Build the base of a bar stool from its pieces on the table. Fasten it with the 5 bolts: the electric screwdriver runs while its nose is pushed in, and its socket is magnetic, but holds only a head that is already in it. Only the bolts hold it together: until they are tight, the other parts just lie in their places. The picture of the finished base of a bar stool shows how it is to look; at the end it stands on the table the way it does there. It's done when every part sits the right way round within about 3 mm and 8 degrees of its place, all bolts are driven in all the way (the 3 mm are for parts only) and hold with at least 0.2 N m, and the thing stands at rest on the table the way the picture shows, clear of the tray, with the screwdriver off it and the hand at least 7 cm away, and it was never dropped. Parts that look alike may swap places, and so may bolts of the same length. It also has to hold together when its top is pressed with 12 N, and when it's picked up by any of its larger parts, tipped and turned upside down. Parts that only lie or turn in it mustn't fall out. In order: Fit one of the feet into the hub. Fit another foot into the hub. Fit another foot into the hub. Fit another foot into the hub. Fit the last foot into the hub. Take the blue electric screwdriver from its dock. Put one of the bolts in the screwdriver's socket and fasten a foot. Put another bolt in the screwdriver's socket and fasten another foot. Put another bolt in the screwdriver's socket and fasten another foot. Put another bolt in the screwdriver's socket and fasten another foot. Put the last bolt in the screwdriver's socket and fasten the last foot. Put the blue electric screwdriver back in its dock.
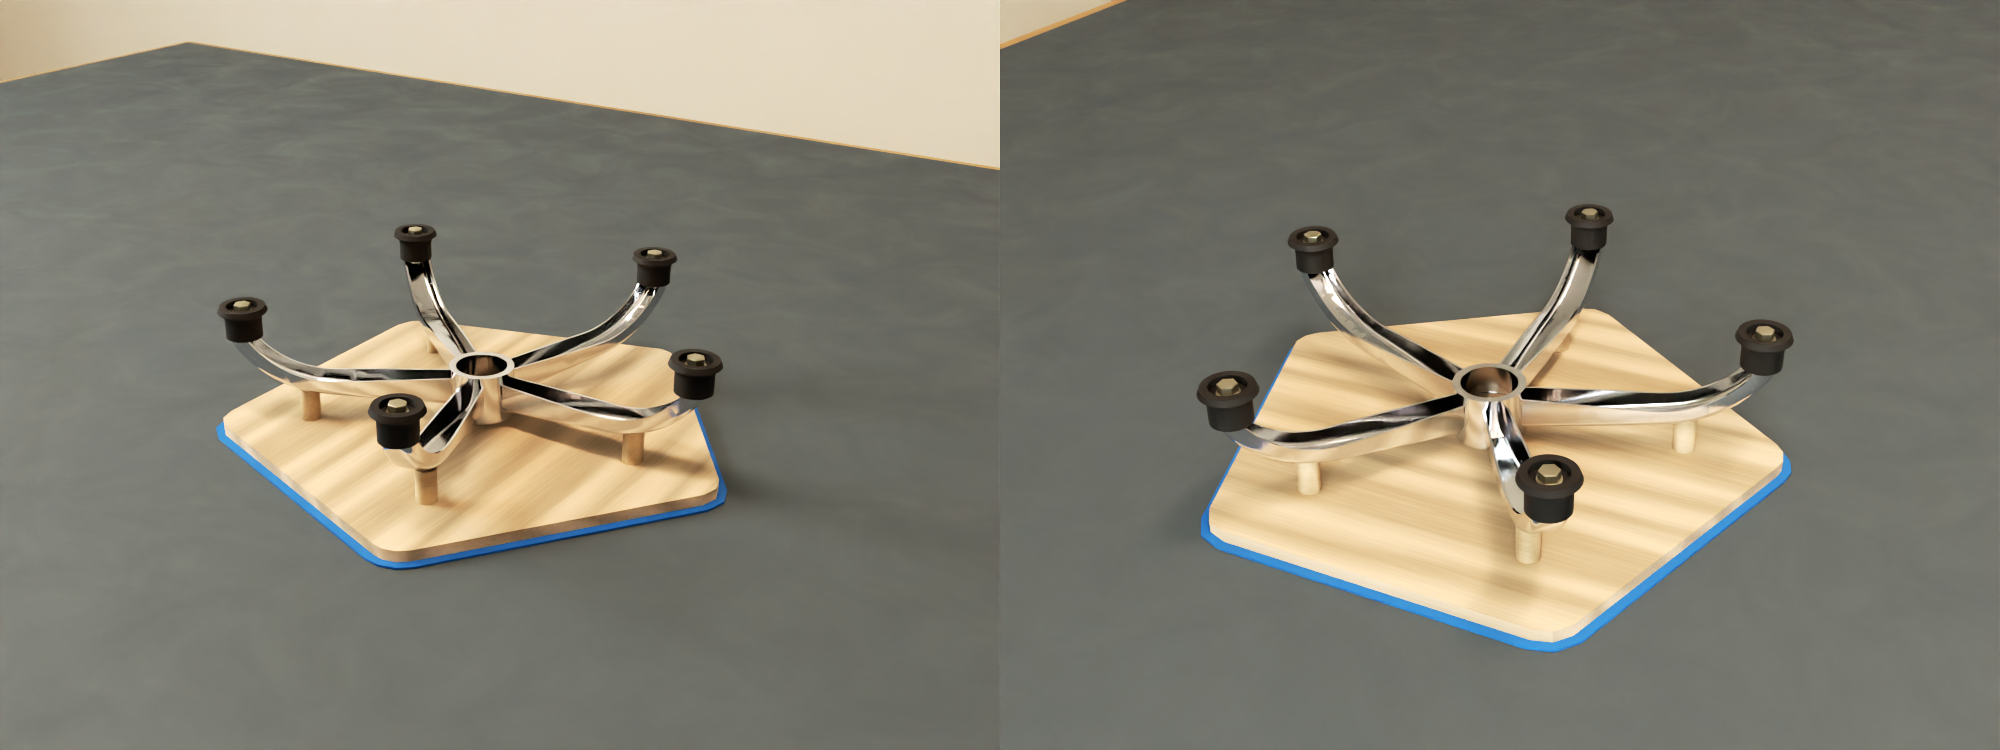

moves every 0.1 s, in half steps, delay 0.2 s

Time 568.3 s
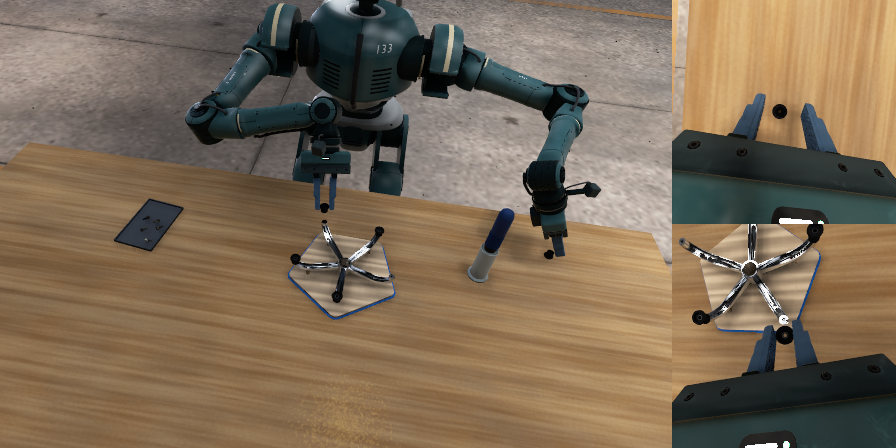C547 R502682429503583445400500495022e430658474 L642692417548587488475501403046e649642492

R502504477499500502500
R501506483
R500508491
R499510497
R500512500
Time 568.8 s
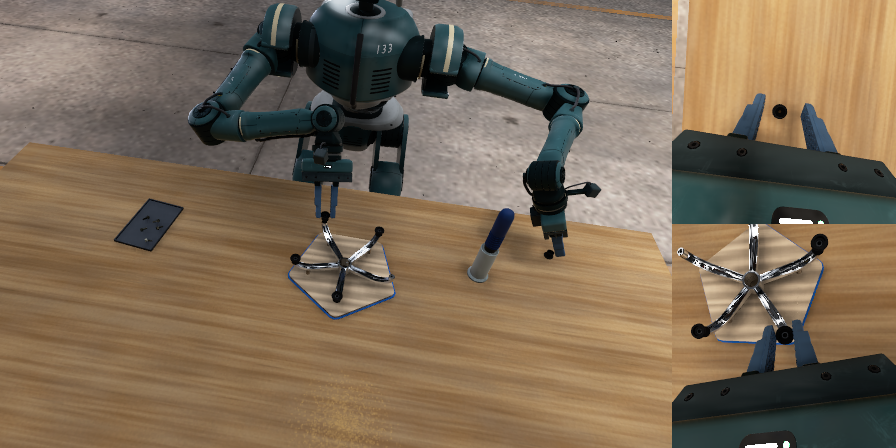C547 R502683424502583444400499495022e431658473 L642692417548587488475501403046e649642492

R500512500
R499512502
R499512502
R499514502
R500508500
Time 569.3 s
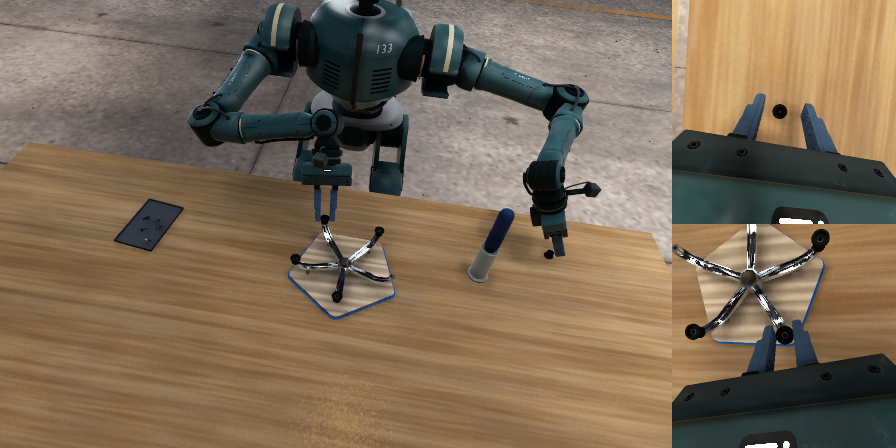C547 R502686424502583444400499495022e431659474 L642692417548587488475500403046e649642492

hold
hold
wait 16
R500506500502500501490
R500508500508500502500
R500510500513502502500
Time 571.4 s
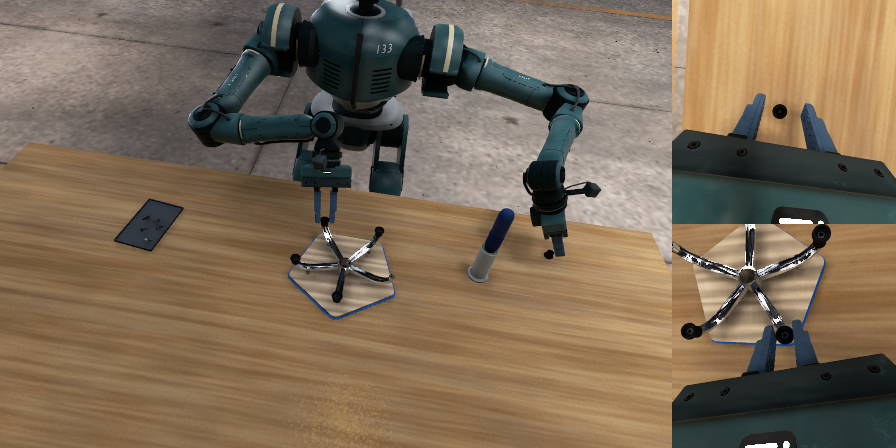C547 R502687424502583444400499495022e431660474 L642692417548587488475501403046e649642492

R501512498515506501500
R499514497516510499500
R498514499512516499500
R498512499504520500500
R498512499502522501500
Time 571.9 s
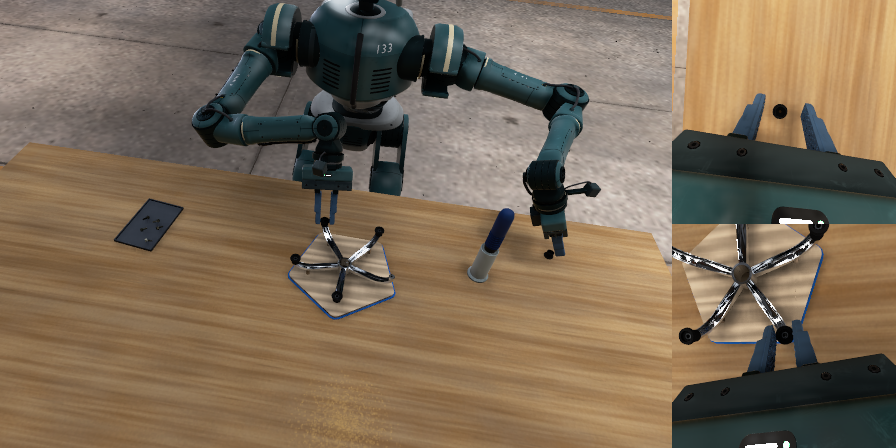C547 R502687423499588453400500501022e434659473 L642692417548587488475500403046e649642492

R498510499502524501500
R498510499503522499500
R500510500503516499500
R500510500500508500500
R500510500500504500500
